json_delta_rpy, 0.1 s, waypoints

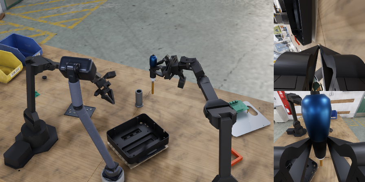R 410 -14 348, -8 94 -33, 100 8 0, 29. L 369 190 103, -16 -75 -65, 28 59 -76, 2. Camera -810 -521 1282, 70 34 -63, 42 -91 -2

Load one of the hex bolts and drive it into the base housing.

{"right": {"position": {"x": 0.0, "y": 0.0, "z": 0.2}, "rotation": {"roll": 0.1, "pitch": 1.0, "yaw": -0.1}, "grip": 0.38}, "left": {"position": {"x": 3.5, "y": -16.3, "z": 4.2}, "rotation": {"roll": -1.8, "pitch": 7.5, "yaw": 6.1}, "grip": 0.00}}
